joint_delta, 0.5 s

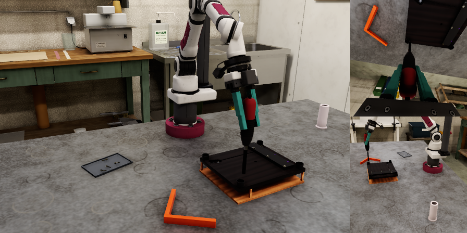R joints 9 31 80 -7 57 -36, 538 -60 236, 38 5 -93, -12 99 0, 34. Camera 1182 -538 537, -87 36 -34, 38 92 0

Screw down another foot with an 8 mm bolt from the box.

R407417627520448506466
